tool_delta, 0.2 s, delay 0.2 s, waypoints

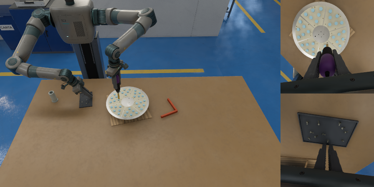R -382 1080 961, 46 88 7, -15 0 99, 8. L -154 884 882, 0 100 0, -43 0 -90, 35. Base. Camera 1109, 0 74 67, 100 0 0

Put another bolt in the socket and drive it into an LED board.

R505498504500500500501 L500500498500500500465 B500500500
